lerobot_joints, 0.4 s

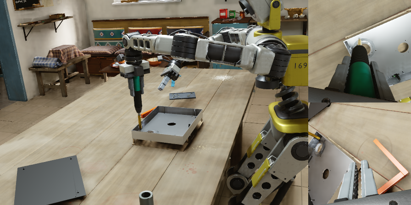R joints 73 70 -88 101 -60 33 -18, 506 -223 134, 43 67 -60, 55 -73 -41, 7. L joints 105 15 -104 62 -73 88 -6, 553 92 219, 0 0 -100, -77 -64 0, 31. Torso joints 367. Base. Camera 238 1359 647, 18 -92 -34, -98 -16 -7
{"right_j1.pos": 73.1, "right_j2.pos": 69.7, "right_j3.pos": -88.1, "right_j4.pos": 100.7, "right_j5.pos": -60.1, "right_j6.pos": 33.1, "right_j7.pos": -18.2, "right_grip.pos": 6, "left_j1.pos": 105.0, "left_j2.pos": 15.1, "left_j3.pos": -104.1, "left_j4.pos": 61.7, "left_j5.pos": -72.6, "left_j6.pos": 88.0, "left_j7.pos": -5.5, "left_grip.pos": 29, "t1.pos": 366.9, "forward.pos": 0.0, "left.pos": 0.0, "turn_left.pos": 0.0}

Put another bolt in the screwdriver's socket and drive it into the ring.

{"right_j1.pos": 79.4, "right_j2.pos": 70.5, "right_j3.pos": -93.4, "right_j4.pos": 98.8, "right_j5.pos": -72.7, "right_j6.pos": 37.4, "right_j7.pos": 6.8, "right_grip.pos": 8, "left_j1.pos": 104.0, "left_j2.pos": 15.2, "left_j3.pos": -104.5, "left_j4.pos": 62.2, "left_j5.pos": -73.2, "left_j6.pos": 86.9, "left_j7.pos": -5.2, "left_grip.pos": 0, "t1.pos": 367.1, "forward.pos": 0.1, "left.pos": -0.2, "turn_left.pos": 0.0}
